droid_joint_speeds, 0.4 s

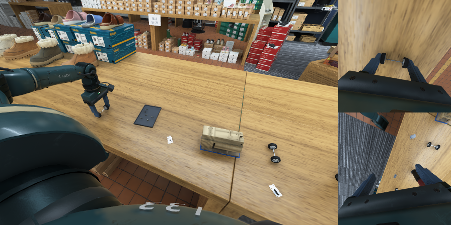R joints 110 62 -86 109 -73 107 -84, 399 -284 285, -1 0 -100, 71 71 -1, 110. L joints 44 88 -61 73 -86 73 -90, 349 634 33, 0 0 -100, -97 -26 0, 71. Torso joints 327. Base. Head 35 42. Camera 98 48 501, 61 43 -67, 57 -82 0

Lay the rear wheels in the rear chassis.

[0.00, 0.00, 0.00, 0.00, 0.00, 0.00, 0.00, 0.00, 0.11, 0.10, 0.14, 0.33, -0.07, 0.25, 0.26, 0.39, 0.000, 0.000, 0.000, 0.000, 0.00, 0.00]
